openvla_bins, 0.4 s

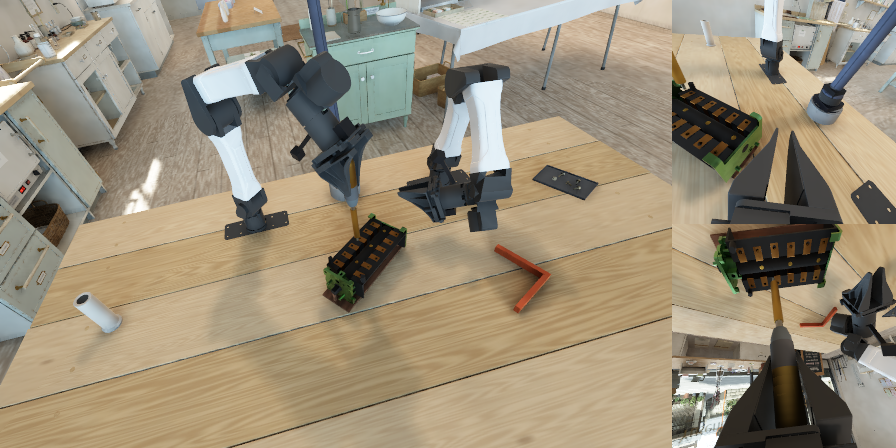R 28 -74 648, 62 74 26, 53 -64 55, 30. L 173 -84 834, -86 14 50, 29 -67 68, 16. Camera 682, -11 -70 -70

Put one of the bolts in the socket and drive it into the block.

92 159 132 130 147 147 85 128 128 128 128 128 128 55
